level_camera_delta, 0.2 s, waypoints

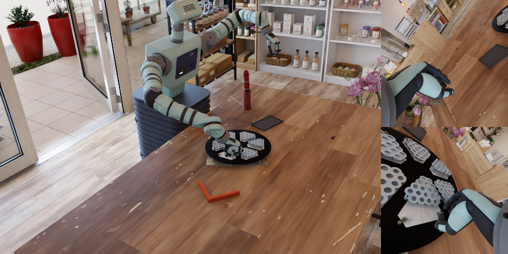R 125 969 1464, -4 100 0, 99 4 15, 7, tips 15 25 90, 15 54 91, 5 36 62. L 408 711 2079, 0 100 0, -68 0 73, 10, tips 13 -27 105, 18 -51 105, 3 -50 105. Base. Camera 1007, -3 48 88, 100 7 0

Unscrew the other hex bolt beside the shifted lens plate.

R499500500499539499501t500500500i500500500m500500500 L500500500500500500499t500500500i500500500m500500500 B500500500
